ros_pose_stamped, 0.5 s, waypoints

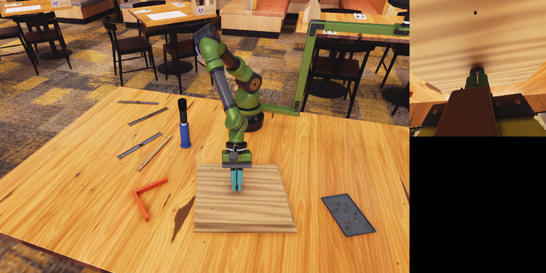R 446 58 40, 39 14 -91, -30 95 1, 8. Camera 1059 164 720, -75 -26 -60, -31 95 -2
pose: {position: {x: 0.4458, y: 0.0577, z: 0.0402}, orientation: {x: -0.147, y: 0.967, z: 0.039, w: 0.206}}
gripper: {position: 0.0076}

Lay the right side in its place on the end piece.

pose: {position: {x: 0.4453, y: 0.0582, z: 0.0367}, orientation: {x: -0.145, y: 0.966, z: 0.045, w: 0.207}}
gripper: {position: 0.0000}
